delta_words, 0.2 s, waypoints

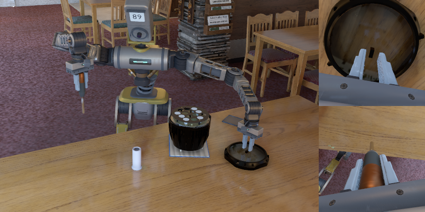R -326 633 1487, 0 100 -1, -69 -1 -72, 31. L 440 932 1494, 0 100 0, -67 0 74, 24. Base. Camera 991, 1 44 90, 100 -2 0

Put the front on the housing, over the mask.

R up 1 close 31 L down 11 tipaway 0 B500500500
